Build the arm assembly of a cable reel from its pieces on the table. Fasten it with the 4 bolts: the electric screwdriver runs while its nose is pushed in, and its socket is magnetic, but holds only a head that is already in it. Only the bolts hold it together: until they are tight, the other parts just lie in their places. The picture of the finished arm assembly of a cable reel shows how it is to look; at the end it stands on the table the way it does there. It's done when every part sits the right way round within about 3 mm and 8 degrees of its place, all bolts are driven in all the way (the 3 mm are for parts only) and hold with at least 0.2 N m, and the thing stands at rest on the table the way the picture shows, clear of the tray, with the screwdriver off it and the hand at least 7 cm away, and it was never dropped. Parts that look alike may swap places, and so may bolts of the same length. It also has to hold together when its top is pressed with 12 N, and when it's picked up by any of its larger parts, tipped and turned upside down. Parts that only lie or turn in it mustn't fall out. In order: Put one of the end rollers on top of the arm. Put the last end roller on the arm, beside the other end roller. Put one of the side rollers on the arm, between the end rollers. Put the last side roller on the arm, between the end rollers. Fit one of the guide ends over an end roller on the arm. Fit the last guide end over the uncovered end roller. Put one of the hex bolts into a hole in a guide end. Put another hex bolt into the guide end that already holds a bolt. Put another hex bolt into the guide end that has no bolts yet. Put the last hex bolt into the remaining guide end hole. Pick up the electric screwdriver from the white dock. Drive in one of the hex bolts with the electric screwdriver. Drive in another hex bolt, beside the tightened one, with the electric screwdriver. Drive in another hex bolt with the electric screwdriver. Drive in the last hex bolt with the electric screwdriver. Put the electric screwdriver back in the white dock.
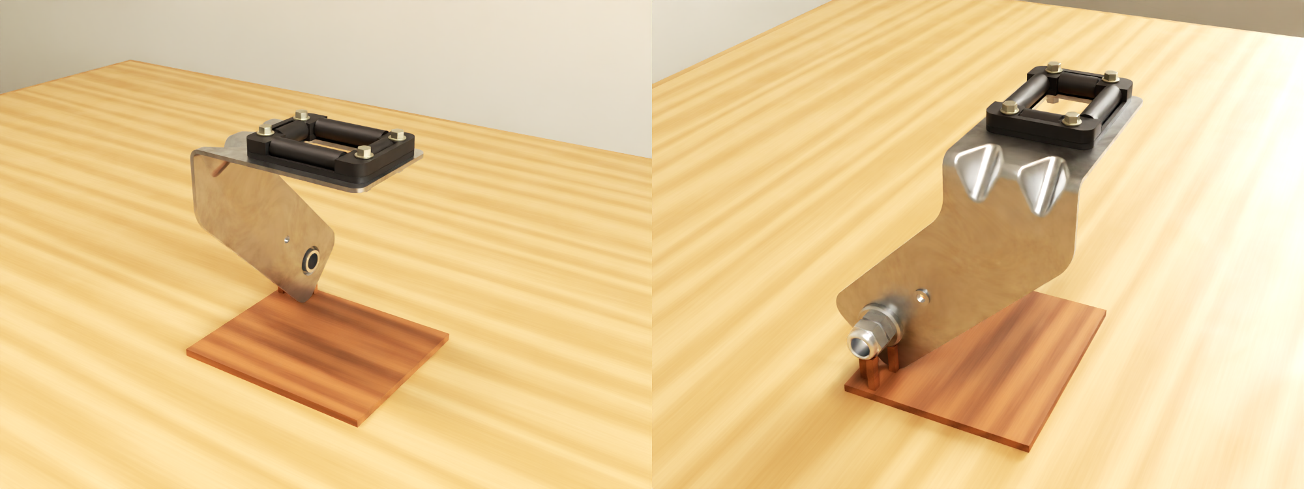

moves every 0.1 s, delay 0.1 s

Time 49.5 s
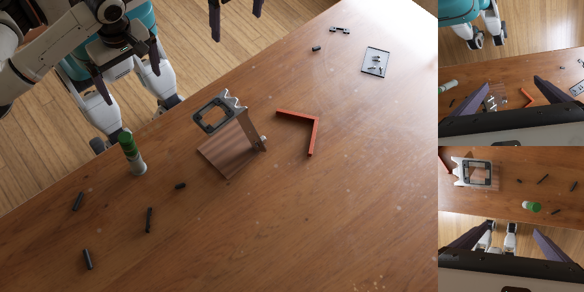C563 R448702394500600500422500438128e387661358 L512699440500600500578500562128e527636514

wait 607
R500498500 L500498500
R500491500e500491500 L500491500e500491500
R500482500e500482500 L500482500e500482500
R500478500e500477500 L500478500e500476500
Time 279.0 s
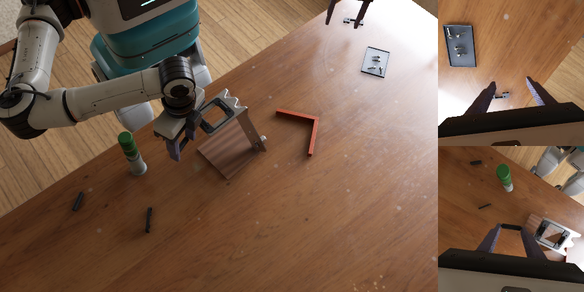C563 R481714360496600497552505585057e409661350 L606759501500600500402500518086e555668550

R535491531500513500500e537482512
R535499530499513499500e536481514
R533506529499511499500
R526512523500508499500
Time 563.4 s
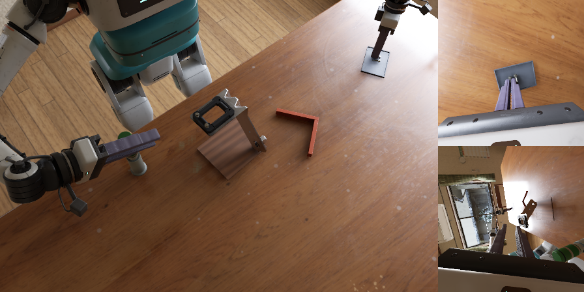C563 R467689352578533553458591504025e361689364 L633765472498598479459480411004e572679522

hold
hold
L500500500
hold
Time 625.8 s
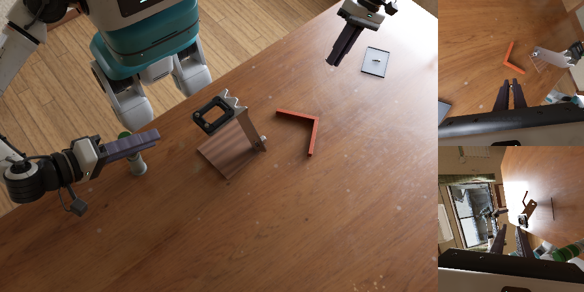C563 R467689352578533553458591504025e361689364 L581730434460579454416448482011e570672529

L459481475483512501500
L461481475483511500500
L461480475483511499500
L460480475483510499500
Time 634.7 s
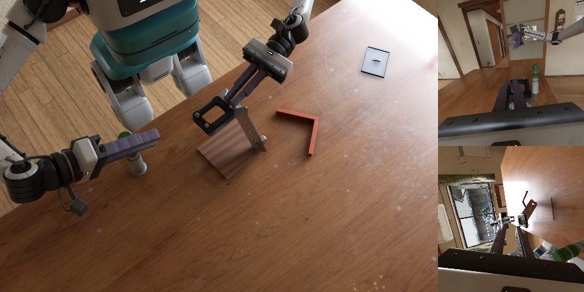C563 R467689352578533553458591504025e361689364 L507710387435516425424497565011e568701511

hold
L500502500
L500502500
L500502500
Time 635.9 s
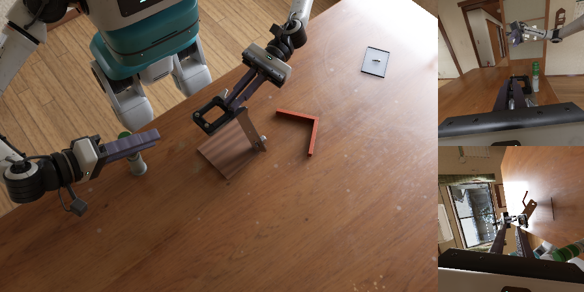C563 R467689352578533553458591504025e361689364 L507714387435516425424497565011e567703511

hold
hold
hold
Le495509500
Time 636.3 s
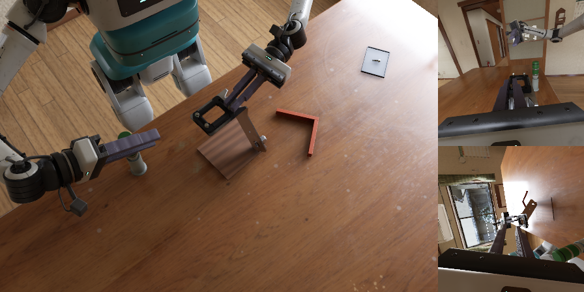C563 R467689352578533553458591504025e361689364 L507715387435516425424497565011e567704511

hold
hold
hold
hold
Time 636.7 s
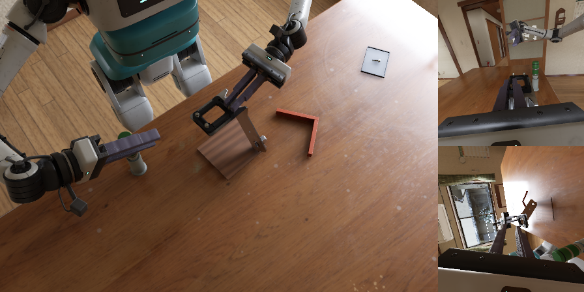C563 R467689352578533553458591504025e361689364 L507715387435516426424497565011e566706511

hold
hold
hold
hold
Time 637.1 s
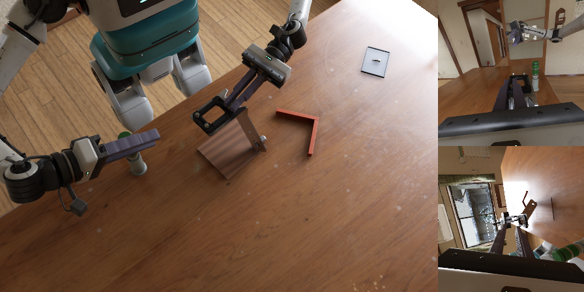C563 R467689352578533553458591504025e361689364 L507715387435516425424497565011e566706511

hold
hold
hold
hold
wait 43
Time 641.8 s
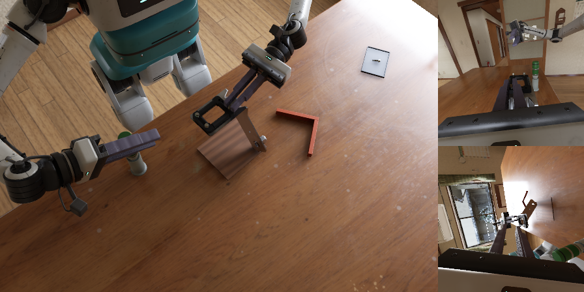C563 R467689352578533553458591504025e361689364 L507715387435516425424497565011e566706511

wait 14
L500500500500500500514
L500500500500500500506
hold
hold
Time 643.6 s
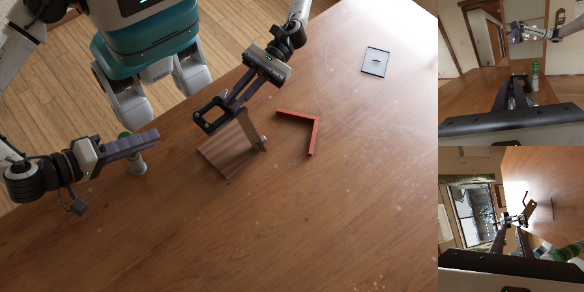C563 R467689352578533553458591504025e361689364 L507715387435516425424497565014e566706511

hold
hold
L500499500
L500495500501500500500
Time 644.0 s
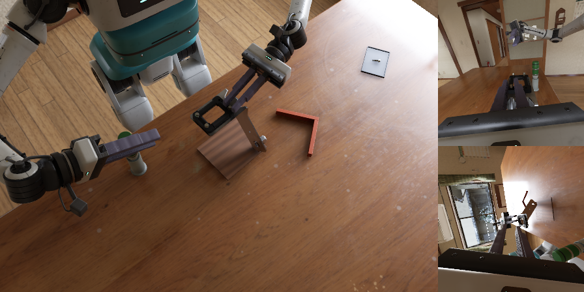C563 R467689352578533553458591504025e361689364 L507715387435516425424497565017e566706511

L502490501503500500500
L504485502507499502500
L510486506512498503500
L520492513517497504500
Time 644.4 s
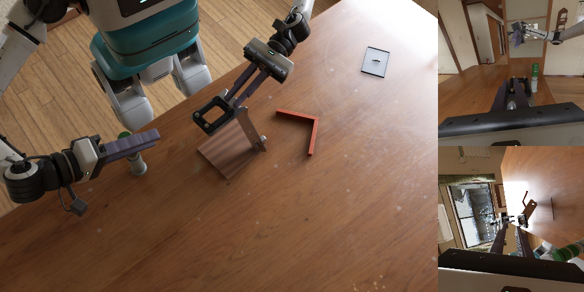C563 R467689352578533553458591504025e361689364 L509710388436521426424491564017e568701511

L530501519520495505500
L538509523520494505500
L542513525520494504500
L544514525521493504500
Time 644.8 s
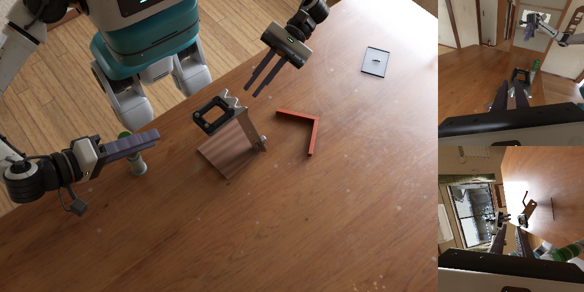C563 R467689352578533553459591504025e361689364 L520710395439536429421471554017e572688518

L545513525521492504500
L544512526520491504500
L544513526520490503500
L545516526520489502500
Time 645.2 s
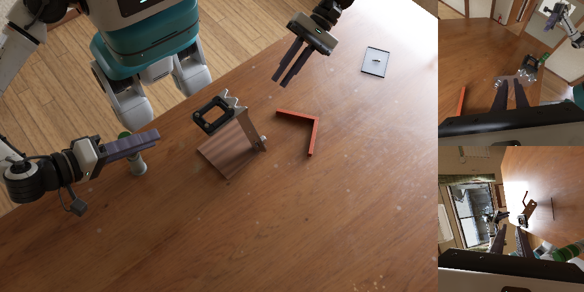C563 R467689352578533553458591504025e361689364 L542717408445555437418450528017e571678525

L545519525520489502500
L544520526519488502500
L544520526518487501500
L544520526518487501500
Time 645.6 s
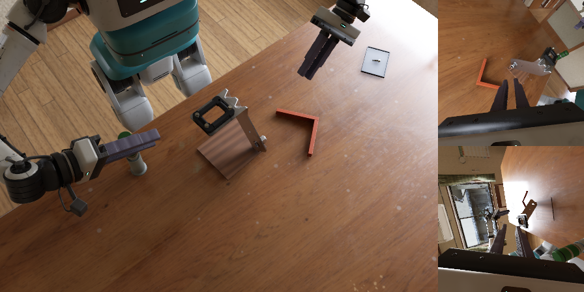C563 R467689352578533553458591504025e361689364 L562725420453570446418443497017e571674527

L544520525518486500500
L543520524518486499500
L543520524517485499500
L543520525517484499500
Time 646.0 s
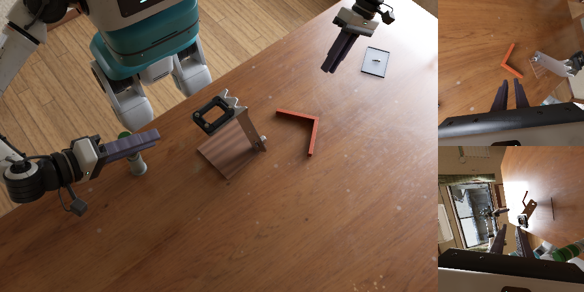C563 R467689352578533553458591504025e361689364 L581733431463583458422448465017e571675526

L543520526516484498500
L543519527515484497500
L543519528515483496500
L544518527514483495500
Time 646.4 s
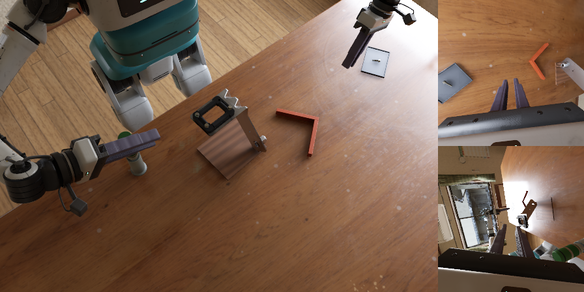C563 R467689352578533553458591504025e361689364 L600742443474592471434461436017e572677523

L544518526514483495500
L543518526513482494500
L543518526513482493500
L545518527512482492500
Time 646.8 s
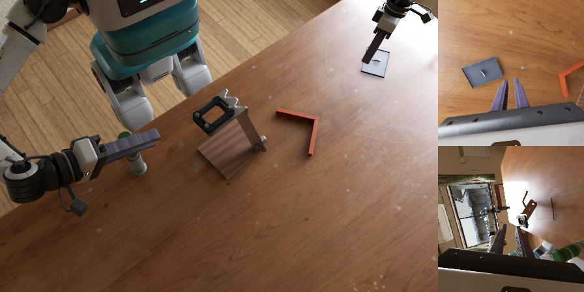C563 R467689352578533553458591504025e361689364 L617749454485597483450478416017e574680517

L541519524510484493500
L534518519508486493500
L523515512506491494500
L512511506503495496500
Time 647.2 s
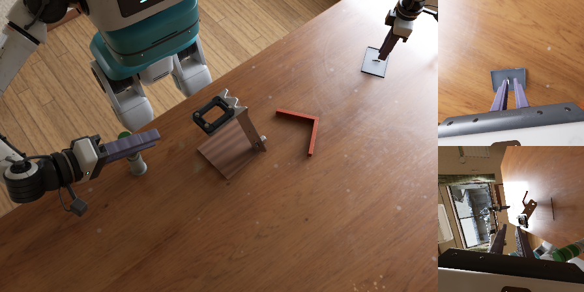C563 R467689352578533553458591504025e361689364 L635757466497600498473497404017e575683509

L505507501
hold
hold
hold
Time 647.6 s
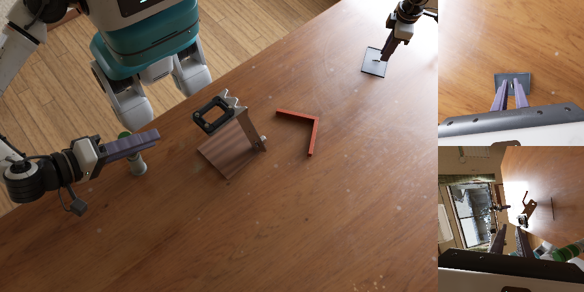C563 R467689352578533553458591504025e361689364 L637760466499600499476499403017e575684508

hold
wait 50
L500502500501500500500
L500504500
L500506500
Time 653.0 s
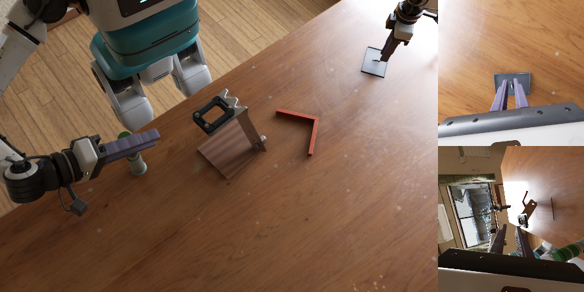C563 R467689352578533553458591504025e361689364 L637760466499600500476500403017e575684507

L500508501
L500510500501500499500
L500509500
L500507500500500500500
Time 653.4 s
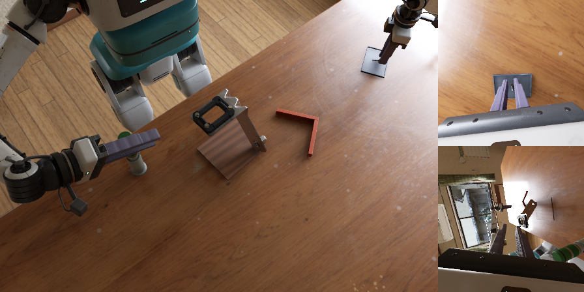C563 R467689352578533553458591504025e361689364 L637764466500600501476501403017e575686507

L500505500
L500503499500500500493
hold
hold
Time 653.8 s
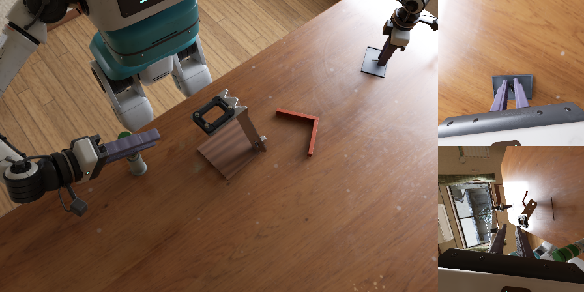C563 R467689352578533553458591504025e361689364 L637766466500600501476501403017e575687506

L500500501500500500504
L500500501500500500504
L500500500500500500504
hold
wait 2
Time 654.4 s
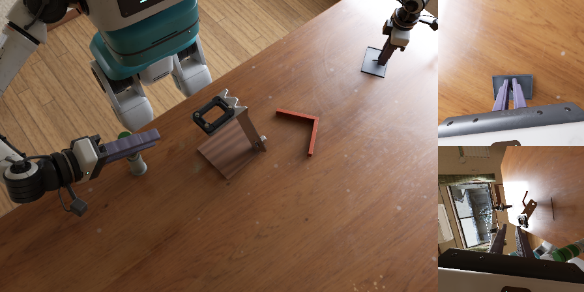C563 R467689352578533553458591504025e361689364 L637766466500600501476501403011e575687506

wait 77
L500499500
L500496500
L500492500499501501500
L497486498497505502500
L493480495495509504500
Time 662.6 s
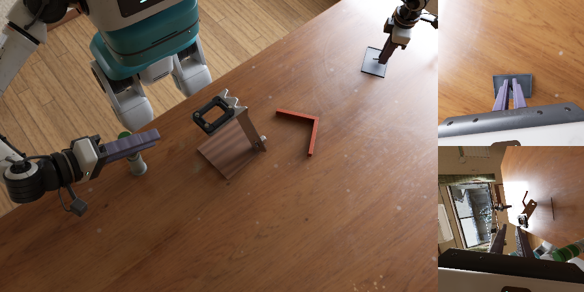C563 R467689352578533553458591504025e361689364 L637763466499600500474499403011e575686506

L485476489493512505500
L475475483491515506500
L465476479489517507500
L460477475488518507500
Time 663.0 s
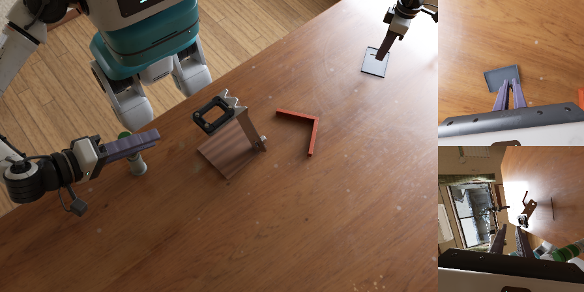C563 R467689352578533553458591504025e361689364 L629753460491599489456486411011e575683511

L458478473488518506500
L457479472487517506500
L457479471486517505500
L458479471486517505500
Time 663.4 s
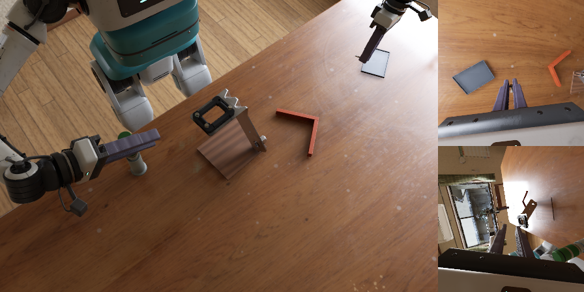C563 R467689352578533553458591504025e361689364 L611743449479594475436467430011e573679519

L459477471486516504500
L459477472485516503500
L458476473484515502500
L458476473484515502500e498492507
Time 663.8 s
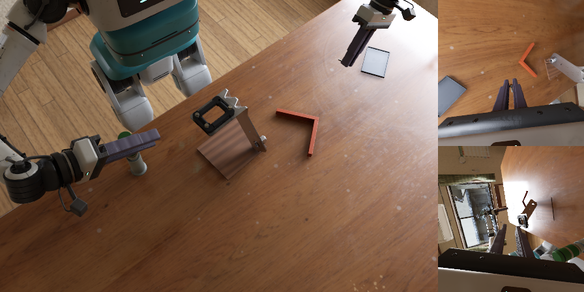C563 R467689352578533553458591504025e361689364 L592733436467586462424452457011e572677523

L459476472483515502500
L459477473483514501500
L459477473483513500500
L460475472482513500500
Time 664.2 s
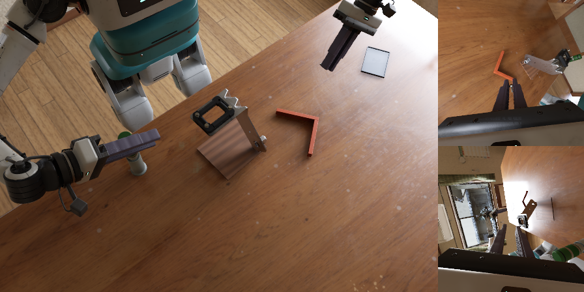C563 R467689352578533553458591504025e361689364 L574723424457575450418444487011e571675526

L460476472482513499500
L460477472481512499500
L458479474481511498500
L456482476481510498500
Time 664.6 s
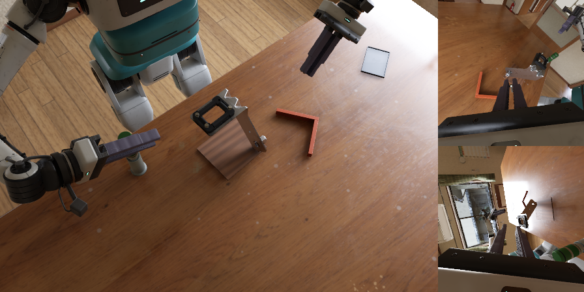C563 R467689352578533553458591504025e361689364 L556712412448561440417447519011e572677524

L454487480481509498500
L451493483480509497500
L450497485480508497500
L450498487480507497500
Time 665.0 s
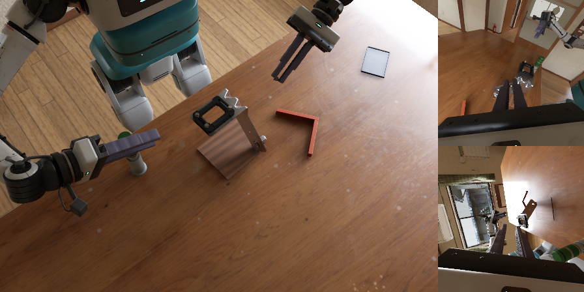C563 R467689352578533553458591504025e361689364 L535708403441545433419461544011e571680524

L451499487480507496500e499516494
L451499488480506495500
L453499488480505496500
L456501490482504496500
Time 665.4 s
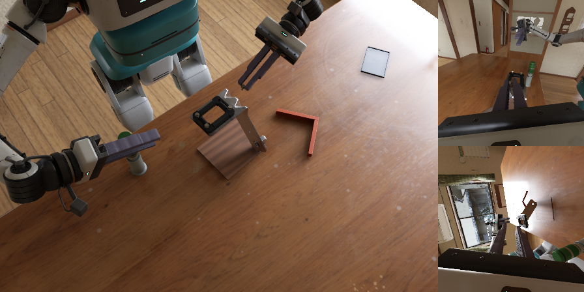C563 R467689352578533553458591504025e361689364 L513707398437527428423482561011e571687521

L467504493487502497500
L479506495492501498500
L490506498496501499500
L497506500
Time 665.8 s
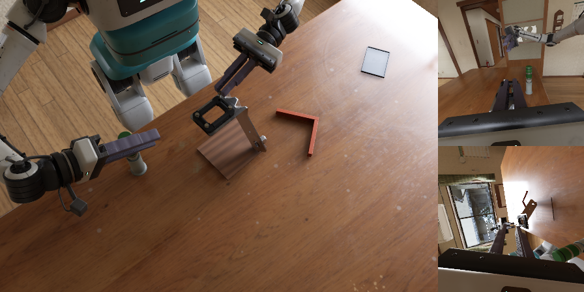C563 R467689352578533553458591504025e361689364 L501709394435517426424496565011e568698516

hold
hold
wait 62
L501501500
L501502500
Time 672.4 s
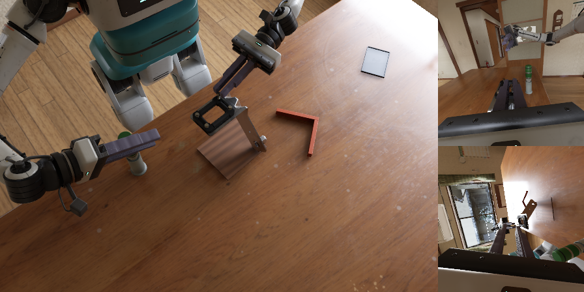C563 R467689352578533553458591504025e361689364 L500710395435517426424497565011e567700516

L500503500
L500503500
hold
L500502500
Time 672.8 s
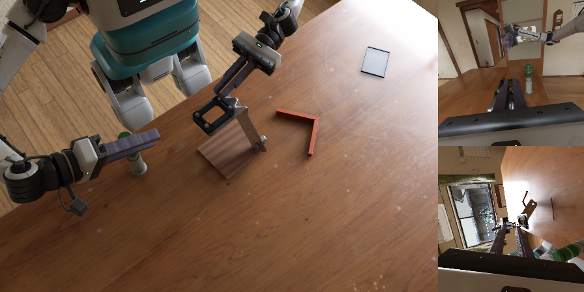C563 R467689352578533553458591504025e361689364 L501711395435517426424497565011e567700516

L500502500
L500502500
L501502500
L500503500
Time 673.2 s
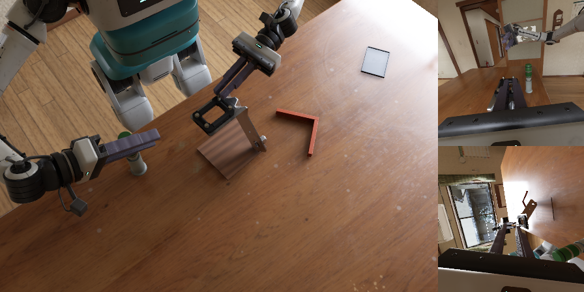C563 R467689352578533553458591504025e361689364 L501712395435517426424497565011e567701517

L500503500
L500504500
L500505500
L500505500
